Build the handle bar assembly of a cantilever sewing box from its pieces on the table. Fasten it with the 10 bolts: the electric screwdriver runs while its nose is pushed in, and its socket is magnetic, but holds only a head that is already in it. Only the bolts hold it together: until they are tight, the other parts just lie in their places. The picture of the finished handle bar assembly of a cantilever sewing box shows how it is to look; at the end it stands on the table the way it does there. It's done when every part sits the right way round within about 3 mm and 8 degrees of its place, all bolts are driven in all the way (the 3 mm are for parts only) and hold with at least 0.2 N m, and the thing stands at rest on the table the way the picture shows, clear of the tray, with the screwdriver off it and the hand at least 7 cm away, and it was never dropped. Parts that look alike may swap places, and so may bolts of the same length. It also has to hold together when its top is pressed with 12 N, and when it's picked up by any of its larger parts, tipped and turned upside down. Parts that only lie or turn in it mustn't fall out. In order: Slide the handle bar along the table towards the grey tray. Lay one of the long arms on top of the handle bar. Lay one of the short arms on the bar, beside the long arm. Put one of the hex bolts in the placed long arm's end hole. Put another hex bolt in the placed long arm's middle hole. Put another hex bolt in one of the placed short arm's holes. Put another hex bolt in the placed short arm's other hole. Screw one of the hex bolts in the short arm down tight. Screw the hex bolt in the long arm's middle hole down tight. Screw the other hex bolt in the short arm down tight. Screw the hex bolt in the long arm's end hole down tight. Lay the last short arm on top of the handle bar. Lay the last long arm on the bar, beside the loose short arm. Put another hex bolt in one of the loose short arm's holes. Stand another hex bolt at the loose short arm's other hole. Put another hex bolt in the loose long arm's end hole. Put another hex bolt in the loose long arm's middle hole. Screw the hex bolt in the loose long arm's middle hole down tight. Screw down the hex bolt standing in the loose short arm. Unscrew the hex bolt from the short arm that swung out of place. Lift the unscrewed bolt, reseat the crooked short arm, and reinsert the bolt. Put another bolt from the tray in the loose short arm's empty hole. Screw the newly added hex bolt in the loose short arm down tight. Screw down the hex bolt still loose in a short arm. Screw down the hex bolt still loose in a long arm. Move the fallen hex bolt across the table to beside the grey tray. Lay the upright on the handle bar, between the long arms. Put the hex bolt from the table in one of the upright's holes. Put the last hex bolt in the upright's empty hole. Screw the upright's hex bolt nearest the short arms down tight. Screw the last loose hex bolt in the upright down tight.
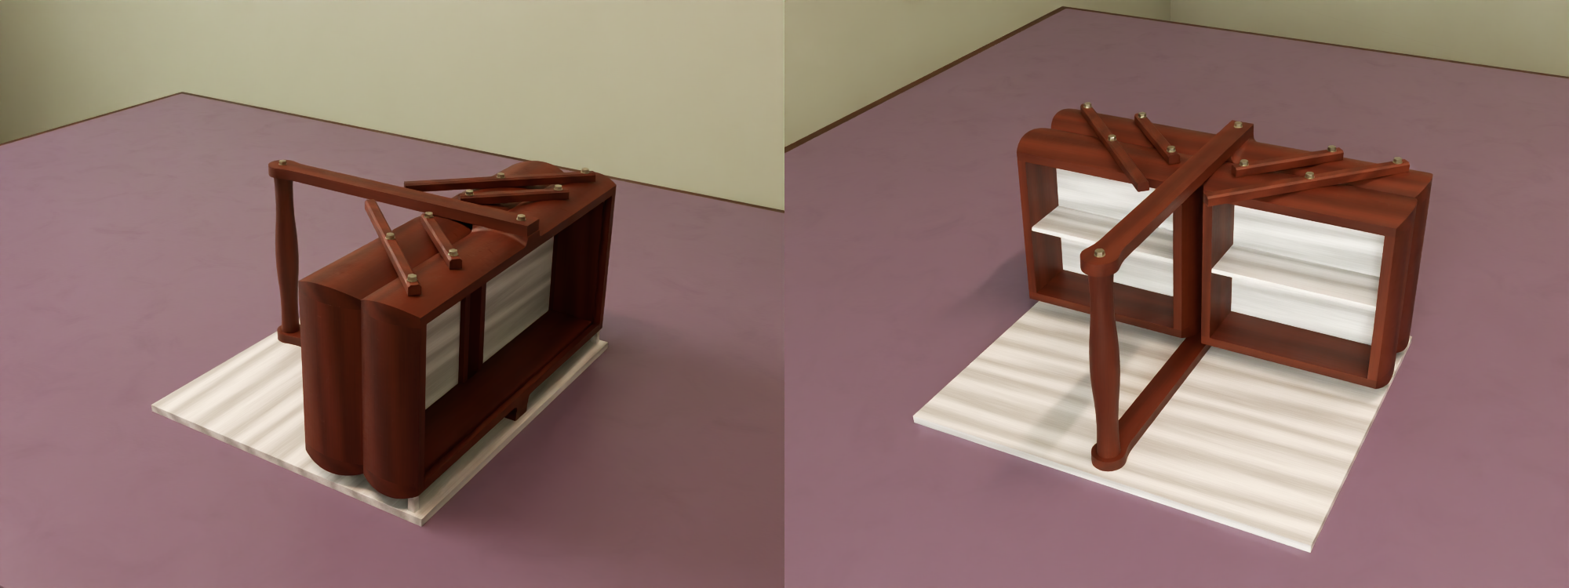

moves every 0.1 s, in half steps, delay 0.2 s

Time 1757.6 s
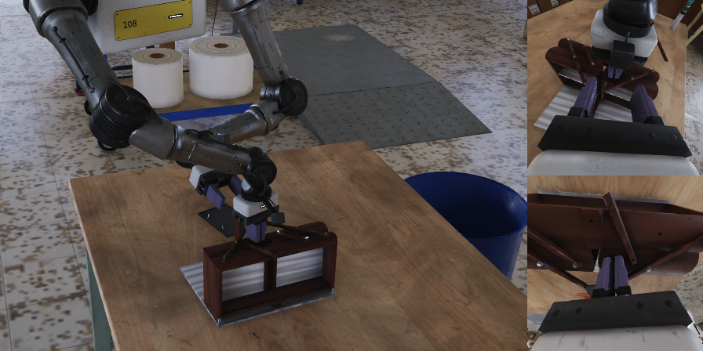C527 R502749655497600498424497435005e434664635 L490733672562538431426500433054e521704761

hold
hold
hold
hold
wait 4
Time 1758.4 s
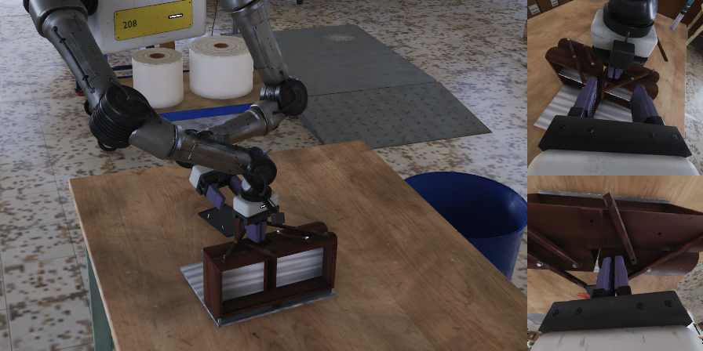C527 R502749655497600498424497435005e434664635 L490733672562538431426500433054e521704761

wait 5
R498504499500494500500
R498504499500460500500
R498504499497424500500e513484498
R500504500497406500500
R500504500500402500500
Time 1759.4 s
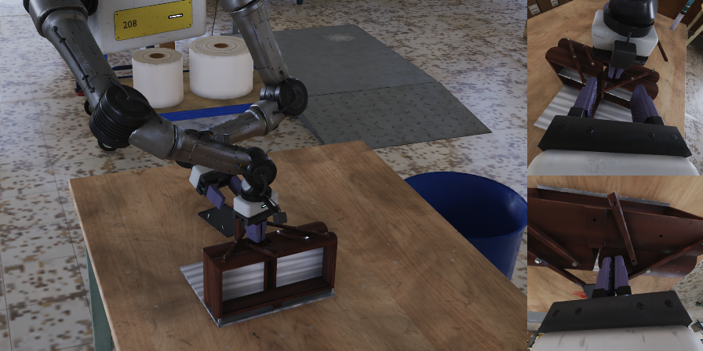C527 R503749654498600497445496416005e435662635 L490733672562538431426500433054e521704761

R500504500500402500500
R500504500500408500500
R500504500500442500500
R498504499500478500500
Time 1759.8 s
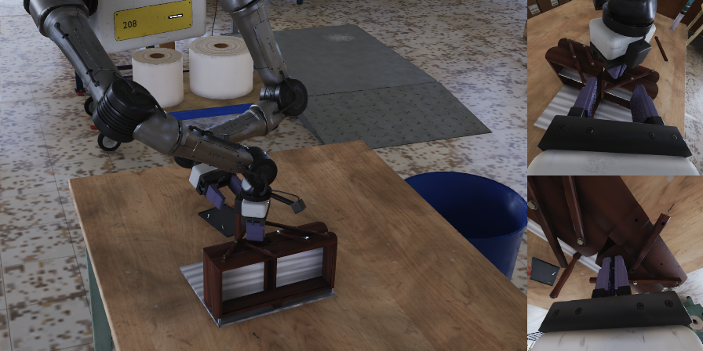C527 R504749653500600496513496401005e437660634 L490733672562538431426500433054e521704761

hold
hold
hold
hold
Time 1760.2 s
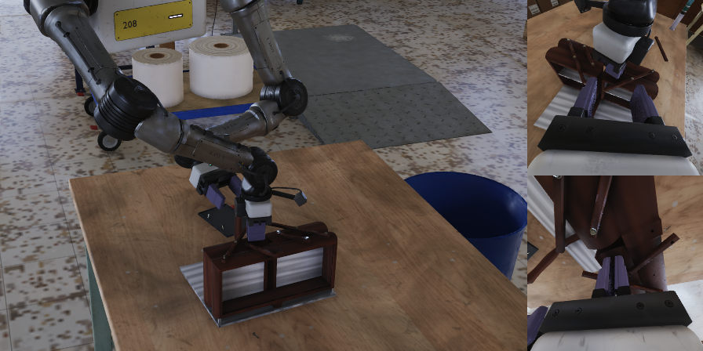C527 R504749653500600497522497403005e437659634 L490733672562538431426500433054e521704761

hold
hold
hold
hold
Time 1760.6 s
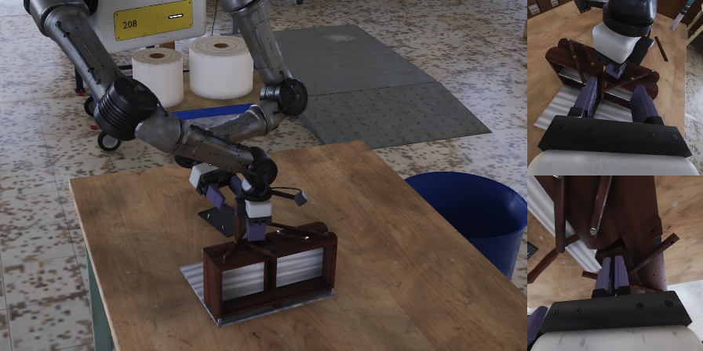C527 R504749653500600497522497403005e437659634 L490733672562538431426500433054e521704761

hold
hold
hold
hold
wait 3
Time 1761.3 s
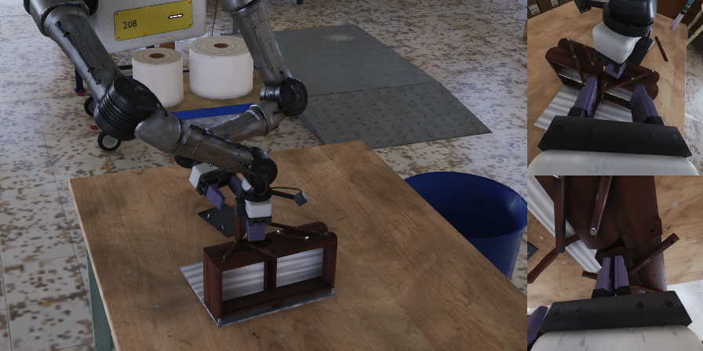C527 R504749653500600497522497403005e437659634 L490733672562538431426500433054e521704761

hold
hold
hold
hold
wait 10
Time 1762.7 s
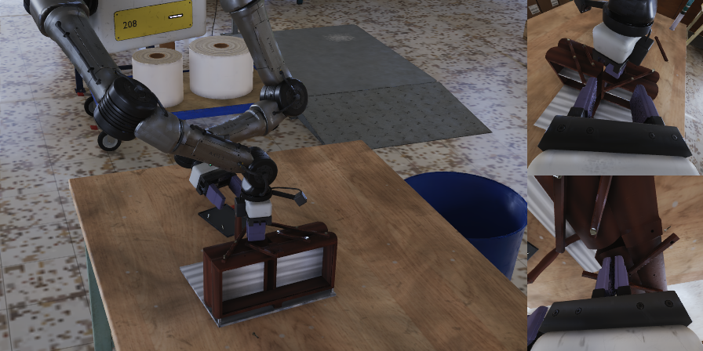C527 R504749653500600497522497403004e437659634 L490733672562538431426500433054e521704761

hold
hold
hold
hold
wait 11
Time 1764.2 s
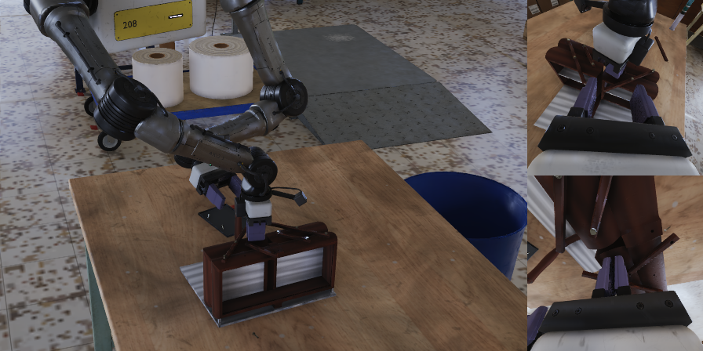C527 R504749653501600497522497403004e437659634 L490733672562538431426500433054e521704761

hold
hold
hold
hold
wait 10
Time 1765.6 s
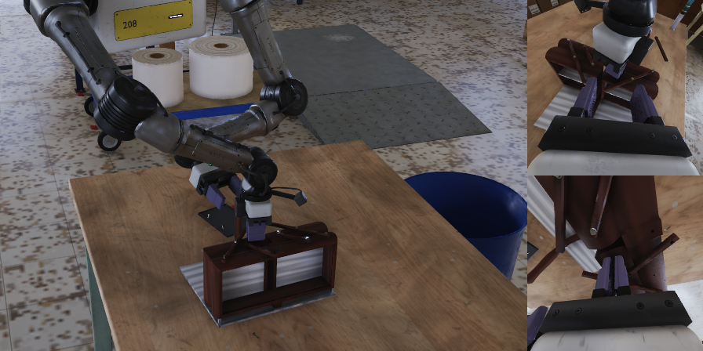C527 R504749653500600497522497403004e437659634 L490733672562538431426500433054e521704761

hold
hold
hold
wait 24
R498502499 L504496511500508500500
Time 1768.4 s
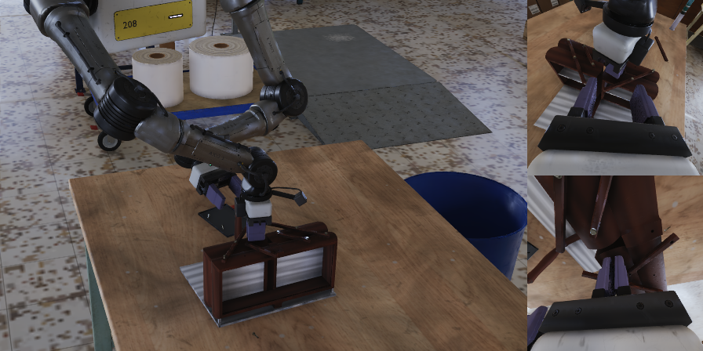C527 R504749653500600497522497403004e437659634 L490733672562538431426500433054e521704761

R498502499500500500514 L509488524500518500500
R498502499500500500505 L516478546500532500500
R498502499500506500500 L521470561499546502500e601440567
R500502500498546499500e500500500 L531470567503546503500
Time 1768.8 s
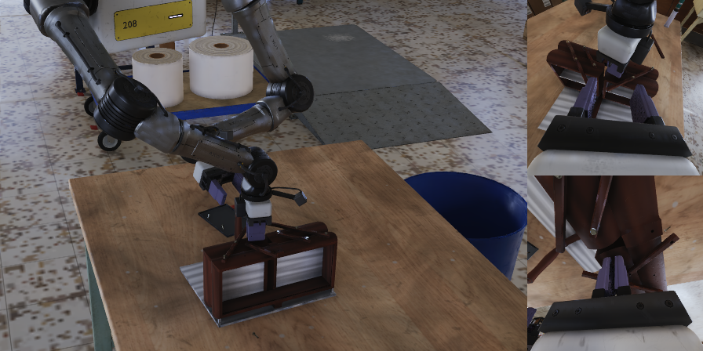C527 R504749653501600497522497402004e437659634 L492730680549538421415500447054e529700767

R500502500499592502500 L538472557509538508472
R500502500500614500500 L551480539518522516500
R500500500500618500500 L570488524528506519500
R500500497500620500500e489516504 L582494503537490525500
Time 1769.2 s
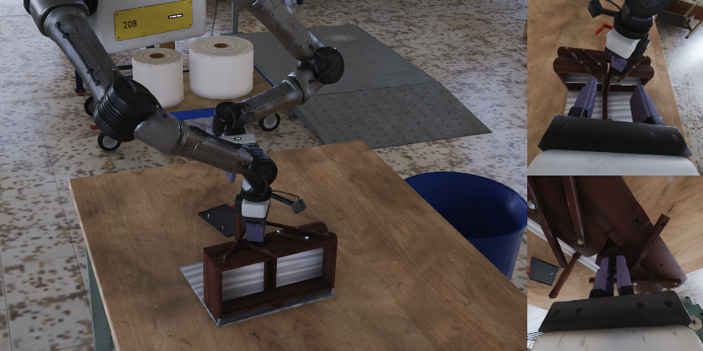C527 R503749654498600497467496406009e436661634 L500725690528546416406497467054e549683781

R500500497500620500500 L591500490546478530500
R498500499500620500500 L594502484550472531500
R500500500500620500500 L593504486553470531500
R500502500500618500500e492520506 L590504489553468531500
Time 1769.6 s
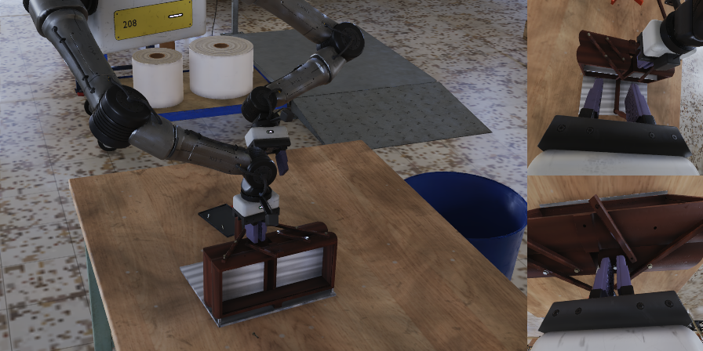C527 R503749656497600500402497478009e433666635 L522723689524578443414490450026e560669779

R501500498500618500500 L587502489550468531500
R501500498500620500500 L583500488549470530500
R499500502500620500500 L574498488547472528500
R500500503500620500500 L566496489540476524500
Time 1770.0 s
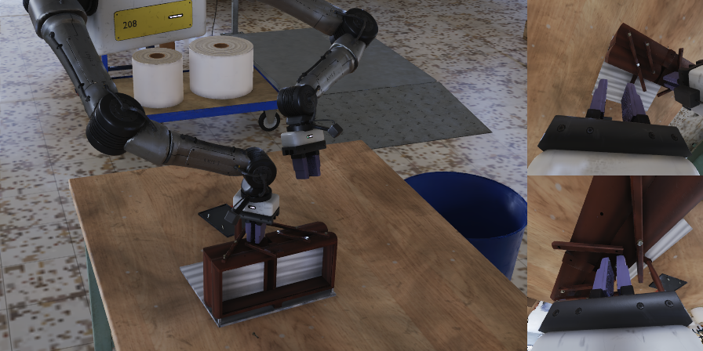C527 R504749657498600503422496563009e431671637 L540723686513597480430495429026e566659770

R500500500500620500500e489522512 L552496490531482519500
R500500500500618500500 L535498494521488513500
R500500500500618500500 L520498496512492508500
R500500503500620500500 L510498501507496504500
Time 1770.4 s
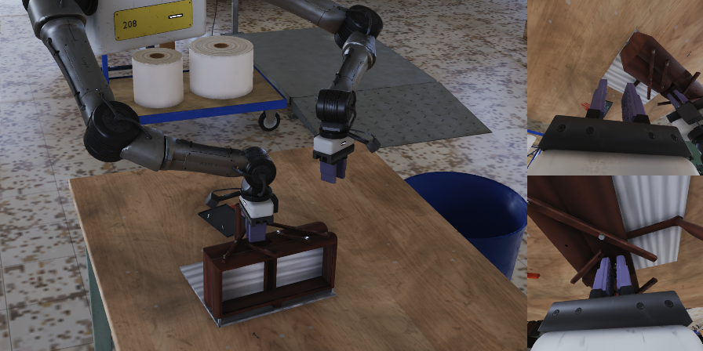C527 R505749657501600504500496600009e428676640 L550722683501600501439502421026e567656762

R500502503500620500500e491526519
R500502500500620500500
R498500499500618500500
R500500500500618500500
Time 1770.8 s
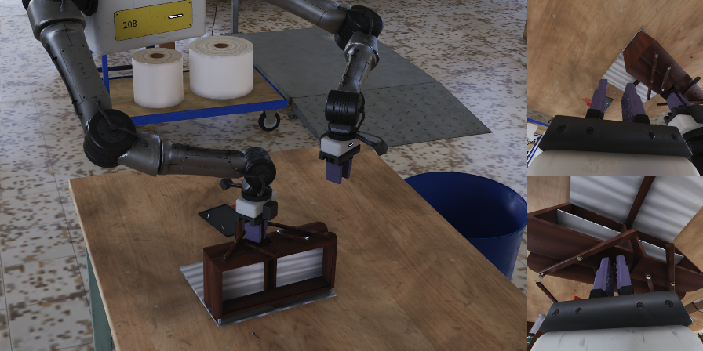C527 R506749655504600502579496562009e426682644 L551722684500600504440503420026e567656761

R502502501500618500500e492526527
R502502501500618500500
R500500500500620500491
R500500500500620500500e492526533
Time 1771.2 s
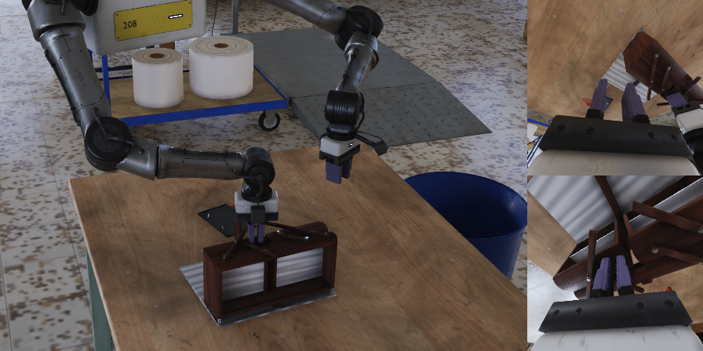C527 R506749654504600500599496489009e424688651 L551722684500600503440503420026e567656761

R500500500498614499500
R500500500497574500500
hold
R501500498500504500500
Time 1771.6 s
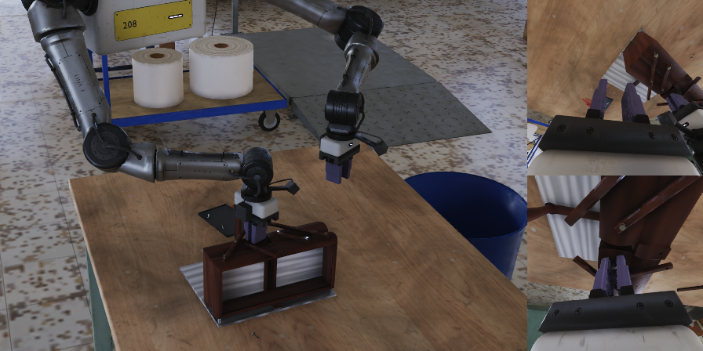C527 R505750653502600496563496422006e423693658 L551722684500600504440503420026e567656761

hold
hold
hold
hold
